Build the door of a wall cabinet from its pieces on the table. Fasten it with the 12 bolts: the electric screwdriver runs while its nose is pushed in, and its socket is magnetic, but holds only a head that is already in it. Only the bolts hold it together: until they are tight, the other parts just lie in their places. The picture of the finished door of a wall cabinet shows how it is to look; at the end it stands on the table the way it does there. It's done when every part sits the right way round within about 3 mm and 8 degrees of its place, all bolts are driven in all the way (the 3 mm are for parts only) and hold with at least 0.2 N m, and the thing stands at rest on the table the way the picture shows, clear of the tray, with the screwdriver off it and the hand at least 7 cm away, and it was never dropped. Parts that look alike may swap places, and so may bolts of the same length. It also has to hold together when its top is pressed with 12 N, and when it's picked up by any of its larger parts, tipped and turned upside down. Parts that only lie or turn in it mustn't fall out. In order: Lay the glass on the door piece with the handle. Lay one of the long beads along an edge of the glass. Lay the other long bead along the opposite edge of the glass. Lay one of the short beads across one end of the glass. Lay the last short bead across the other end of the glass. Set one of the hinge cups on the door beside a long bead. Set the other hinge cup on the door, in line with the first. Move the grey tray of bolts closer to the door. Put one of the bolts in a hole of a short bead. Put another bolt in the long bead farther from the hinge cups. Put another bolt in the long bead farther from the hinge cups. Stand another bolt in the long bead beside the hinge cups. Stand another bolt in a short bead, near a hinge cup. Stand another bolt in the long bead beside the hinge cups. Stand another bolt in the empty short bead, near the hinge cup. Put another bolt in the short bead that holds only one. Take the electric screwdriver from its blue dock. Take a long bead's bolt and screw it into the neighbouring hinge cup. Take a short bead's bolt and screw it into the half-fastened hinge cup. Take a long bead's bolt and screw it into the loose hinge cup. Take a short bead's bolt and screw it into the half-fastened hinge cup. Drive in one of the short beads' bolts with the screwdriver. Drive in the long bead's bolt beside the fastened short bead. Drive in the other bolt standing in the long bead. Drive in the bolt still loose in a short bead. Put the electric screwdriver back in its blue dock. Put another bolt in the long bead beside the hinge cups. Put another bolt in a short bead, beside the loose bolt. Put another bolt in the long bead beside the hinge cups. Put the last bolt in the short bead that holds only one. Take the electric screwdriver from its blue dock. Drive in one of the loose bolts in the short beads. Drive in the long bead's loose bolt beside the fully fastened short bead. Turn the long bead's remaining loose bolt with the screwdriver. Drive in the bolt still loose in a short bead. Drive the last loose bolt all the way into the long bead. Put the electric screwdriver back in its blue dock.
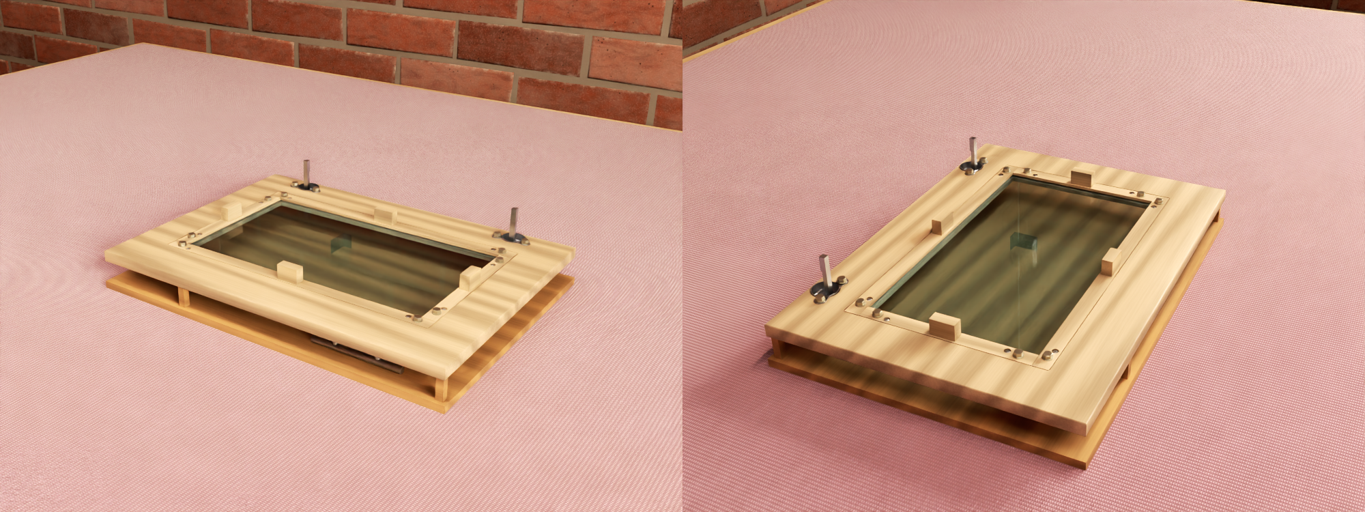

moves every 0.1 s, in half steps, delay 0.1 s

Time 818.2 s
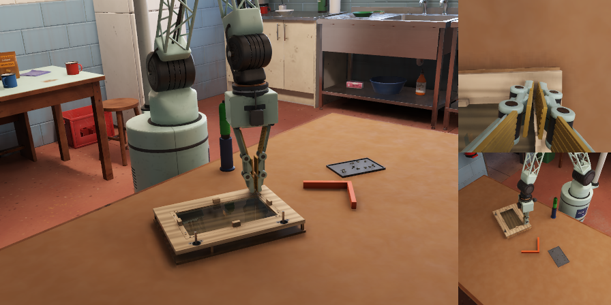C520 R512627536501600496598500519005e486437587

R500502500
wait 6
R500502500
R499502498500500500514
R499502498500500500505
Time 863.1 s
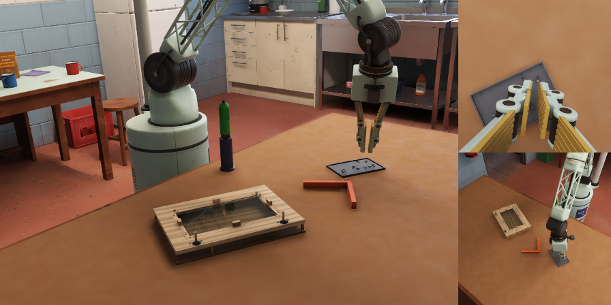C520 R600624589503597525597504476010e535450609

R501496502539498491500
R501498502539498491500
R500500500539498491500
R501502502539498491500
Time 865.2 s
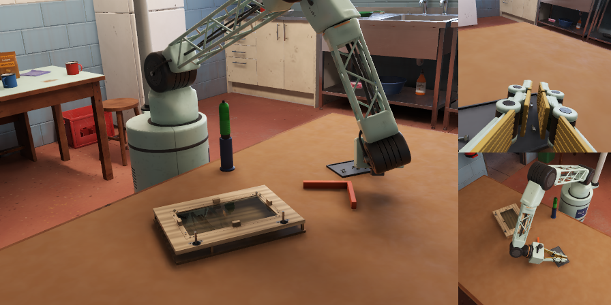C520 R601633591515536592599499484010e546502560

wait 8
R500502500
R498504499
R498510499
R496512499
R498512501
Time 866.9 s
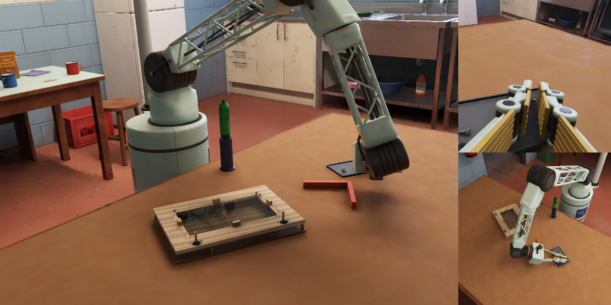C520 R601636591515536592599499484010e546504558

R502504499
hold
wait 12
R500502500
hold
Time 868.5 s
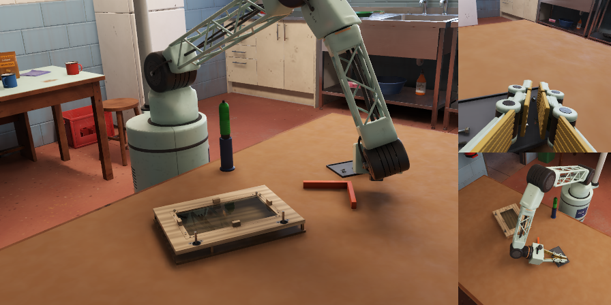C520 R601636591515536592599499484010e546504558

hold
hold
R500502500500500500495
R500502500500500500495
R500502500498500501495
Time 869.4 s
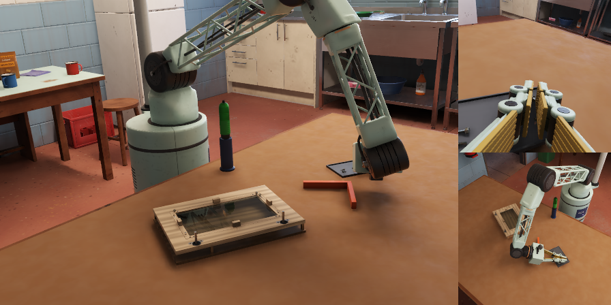C520 R601636591515536592599499484006e546504559

R500502500500500500500
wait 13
R500500500
R501494502
R498482501498500501500
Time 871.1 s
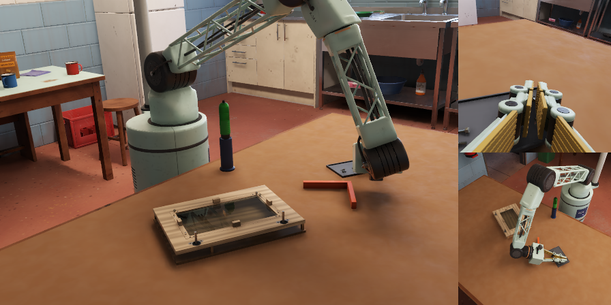C520 R601636591515536592599499484005e546504558

R488468487494500500500
R476460469487498500500
R461462451481498499500
R449470440475498501500
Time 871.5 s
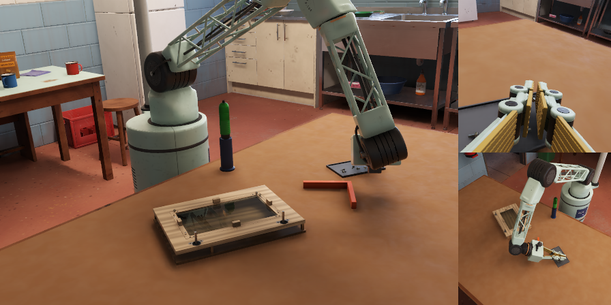C520 R597630587515542590599498484005e540493560

R443474433473496500500
R444478431473494500500
R445478426471494502500
R445478425471494502500
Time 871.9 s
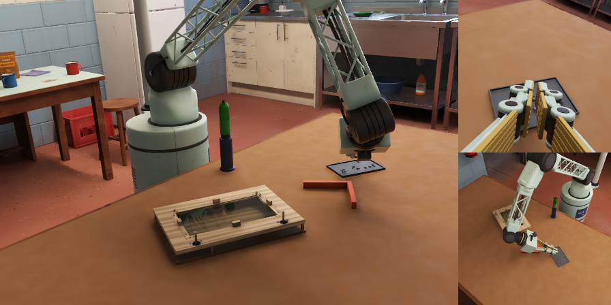C520 R587625574515556582599494486005e530482561

R443482427469494501500
R442490429470494503500
R443488427470494503500
R445488420468494503500
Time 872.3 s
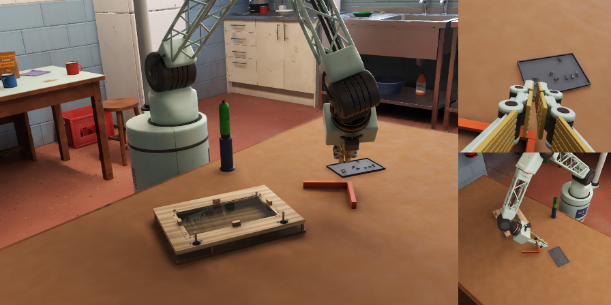C520 R573621557513573568599491490005e516468564

R442486421468494503500
R440488424468494505500
R442490429470492505500
R444492431468492505500
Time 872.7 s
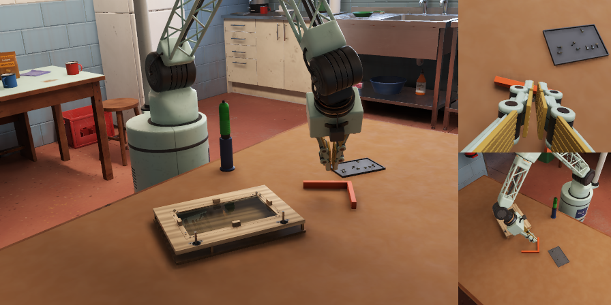C520 R560618540511585551599490495005e507460568

R441494428468494505500
R441494426468494505500
R438492424468494505500
R438490424468494505500
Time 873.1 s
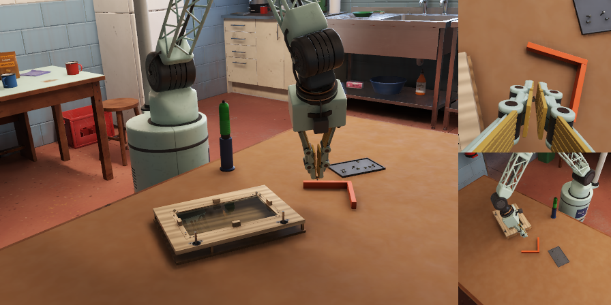C520 R547617525508594533600491501005e499453571

R441496426469494507500
R444504429469494507500
R444504431469494507500
R442502431471494507500
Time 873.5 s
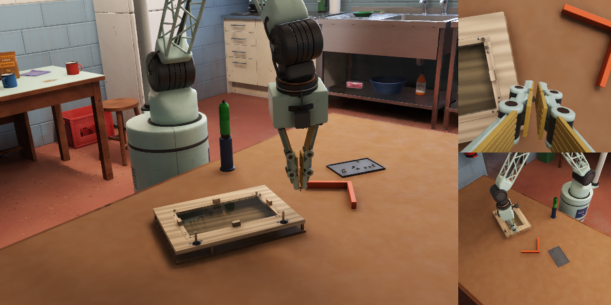C520 R536616511505599516600494505005e494449573

R449510440473494506500
R459518452477496507500
R475520472485498504500
R490516486
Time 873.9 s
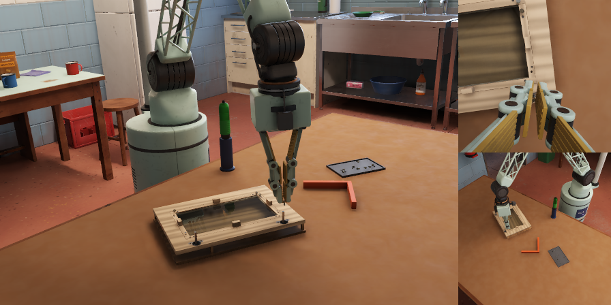C520 R524618497502600498599498510005e489448573

R499510496
hold
R500502500499500502500
hold
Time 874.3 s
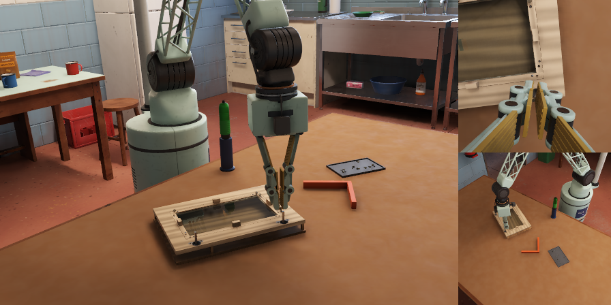C520 R524620496502600496599499510005e489448573

hold
hold
hold
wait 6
R500500506
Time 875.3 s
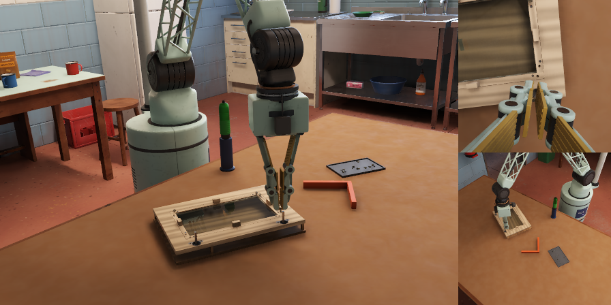C520 R524620496501600496599500510005e490448573

R499502517
R500506527
R499510534
R498514530
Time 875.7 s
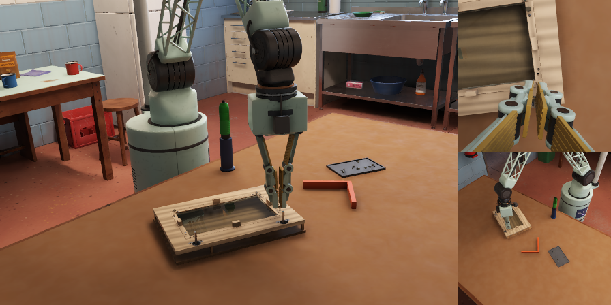C520 R524622502501600496599500510005e490447575

R499522517
R501524504
R502520499
R501512498
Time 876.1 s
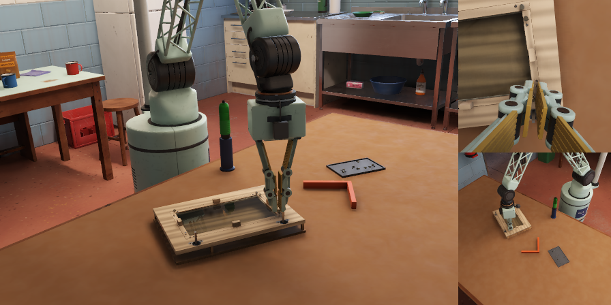C520 R523626504501600496599500510005e491448574

R501508498
R499506498
hold
R498502501
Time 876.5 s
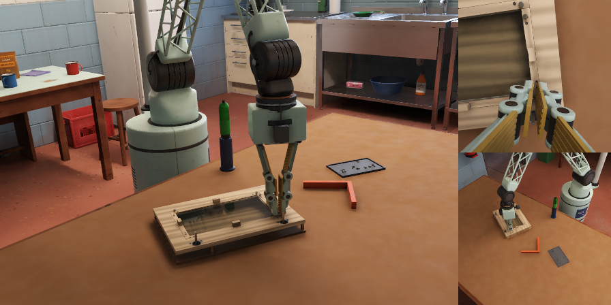C520 R524628503501600496599500510005e492449572

hold
hold
hold
hold
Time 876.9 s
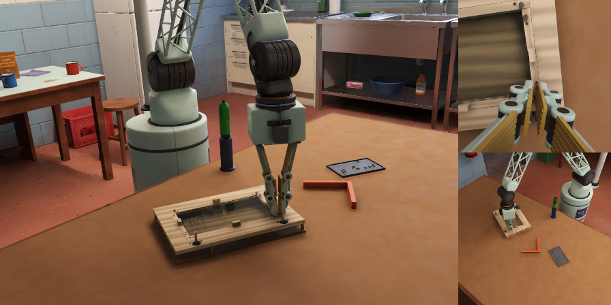C520 R523628503501600496599500510005e492449572

hold
hold
hold
R502502499
R502504499500500500505
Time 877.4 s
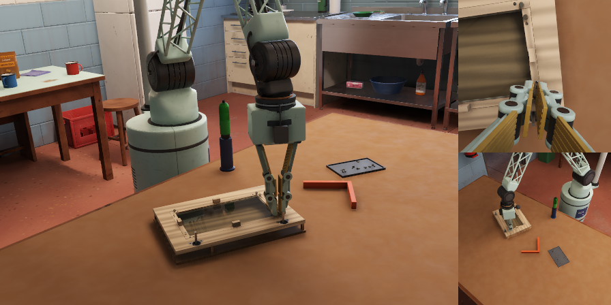C520 R523628503501600496599500510005e492449572

R500502500
R500500500
hold
hold
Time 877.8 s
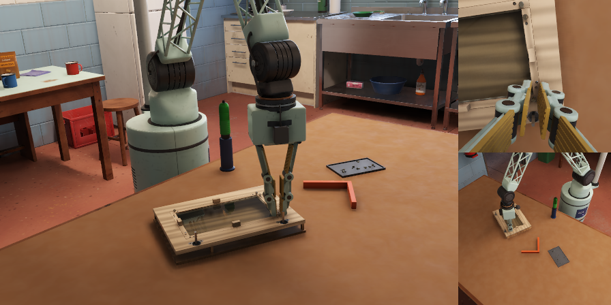C520 R524628503501600496599500510011e492449572

hold
R500498500
R499492498
R499484498
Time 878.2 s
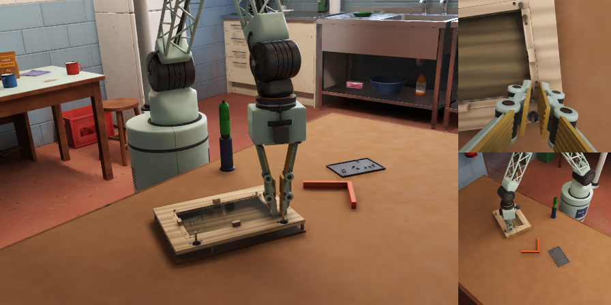C520 R524627503501600496599500510011e492449573

R502474499
R503468495
R503466482
R504472470
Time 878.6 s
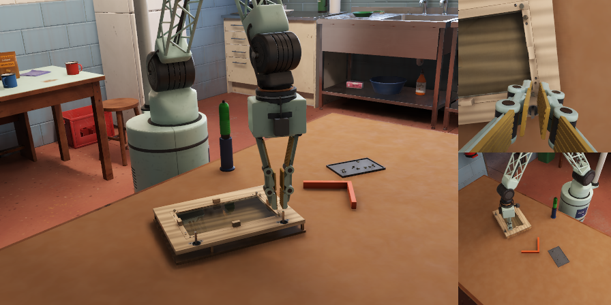C520 R524621502501600496599499510011e490446575

R505480467
R505490474
hold
R501500496
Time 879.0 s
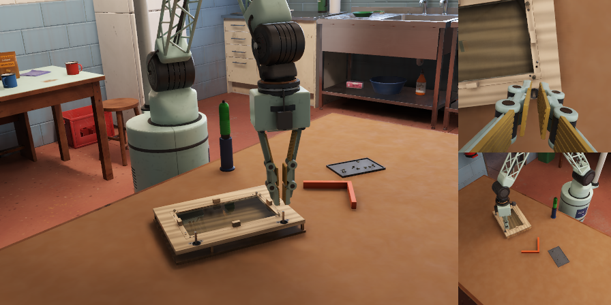C520 R525618497501600496599500510011e490447574

hold
hold
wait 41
R501498502
R502494506
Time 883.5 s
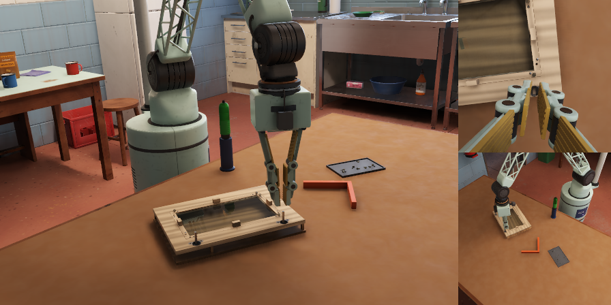C520 R525618496501600496599500510011e490447574

R508492514505498503500
R519494530510496505500
R534498546517494510500
R545504562522492512500
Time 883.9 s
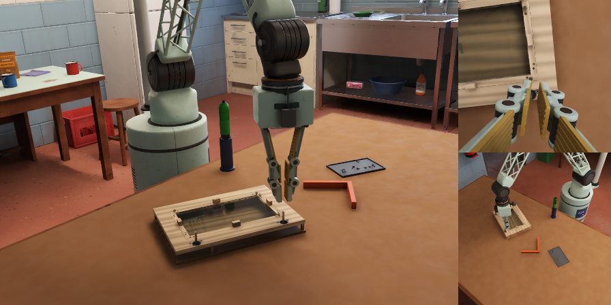C520 R527616500499600499599501512011e491447575

R553512568525492514500
R554512572526492511500
R552510572528492511500
R553512574530492510500
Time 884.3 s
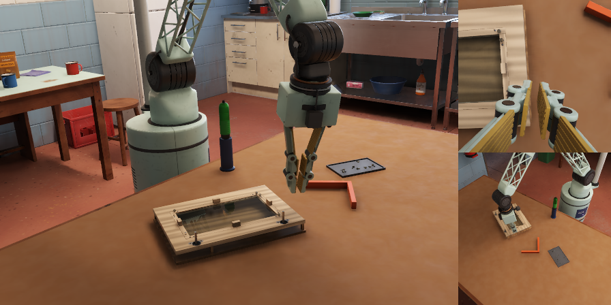C520 R538618514490598514598507518011e502452575

R557514575530492510500
R557514575530492510500
R559514574530492510500
R559512574532492509500
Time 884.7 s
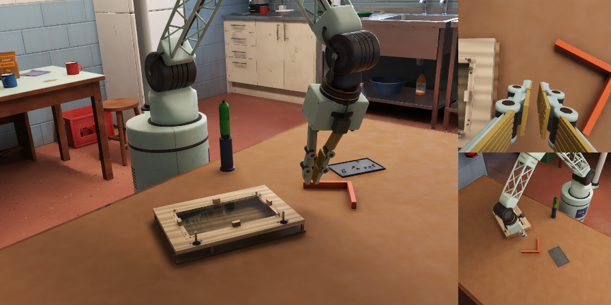C520 R551620531479592534596512527011e519463572

R560510576532492509500
R556510577531494507500
R556512577531496507500
R555512575531496507500
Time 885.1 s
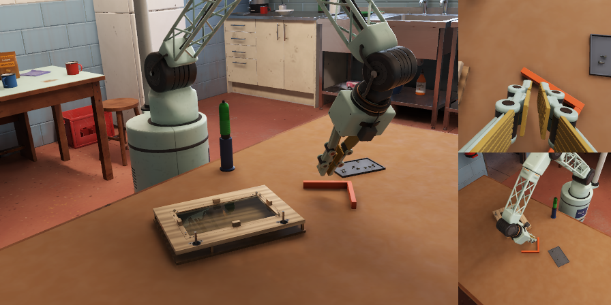C520 R562622546471583548593512534011e529471571

R557512575533494507500
R555512575533496507500
R556514577533496507500
R553510576533496507500
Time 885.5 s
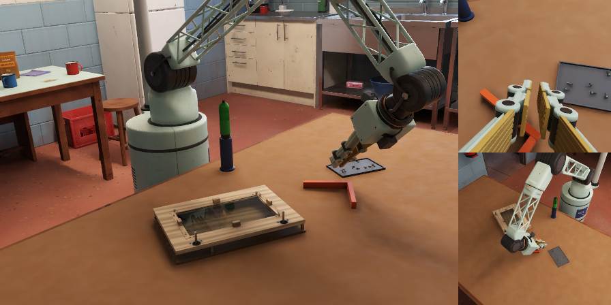C520 R576625564463567564590510542011e547488571

R555508574531498507500
R554508572531498506500
R554508572533500505500
R552510570533500505500
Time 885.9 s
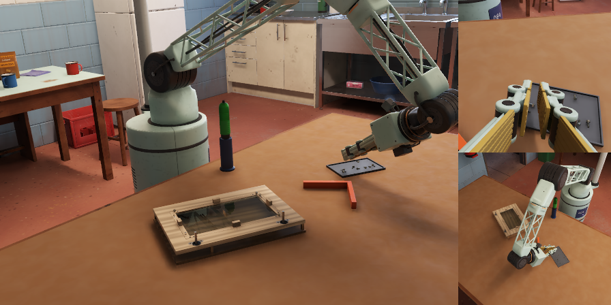C520 R586626577458553573588506547011e556499572

R546516564529500506500
R535526550522500504500
R524530531515502502500
R510526514509504502500
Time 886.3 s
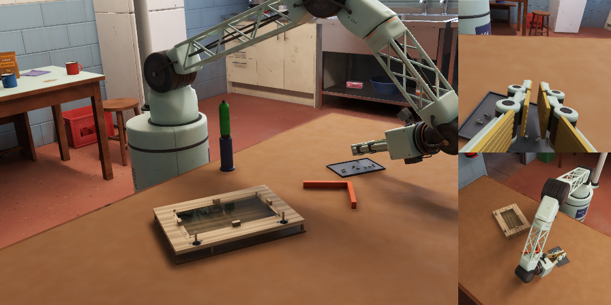C520 R596629591454537580587501550011e567515575

R503518503
R500510500
hold
hold
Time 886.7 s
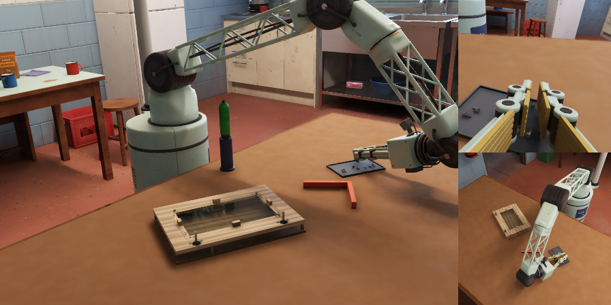C520 R597633592455534582587499548011e569520574

hold
hold
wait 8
R500502500
R498504501
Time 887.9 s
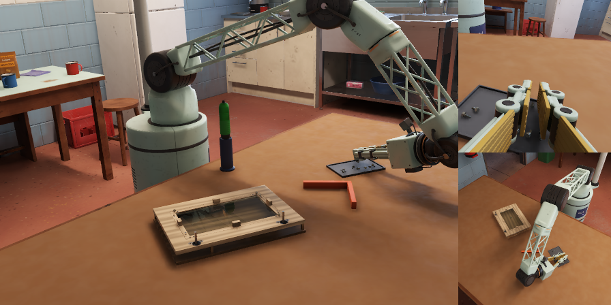C520 R597633592455534583588499548011e569520574

R498508501
R500510500
R502512499
R502510499
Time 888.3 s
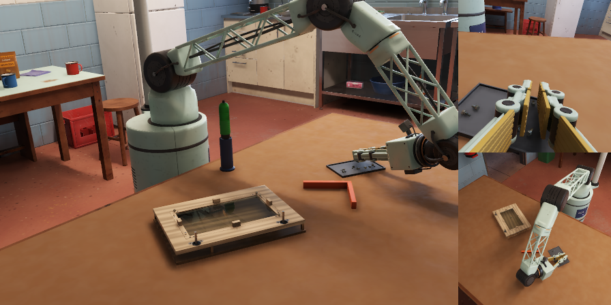C520 R597635592455534583588499548011e569521573

R500508500
R500506500
hold
R499502498
